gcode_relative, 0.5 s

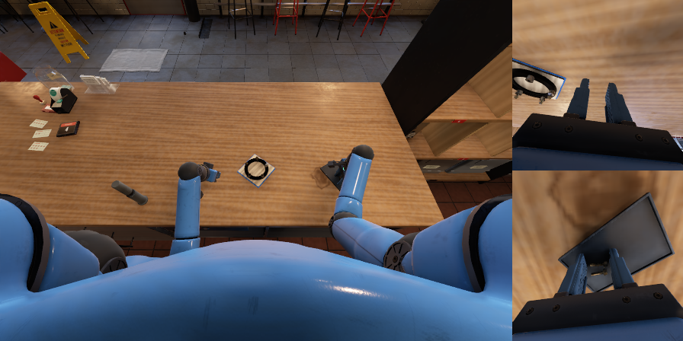R 489 -414 15, 0 0 -100, 99 10 0, 38. L 485 195 75, 43 -16 -89, 34 94 0, 28. Base. Head 0 62. Camera 95 0 846, 47 0 -88, 0 -100 0

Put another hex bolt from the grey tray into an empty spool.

T1 G91 G1 X0.2 Y0.9 Z0.4 A0.0 B0.0 C0.0 S23.6
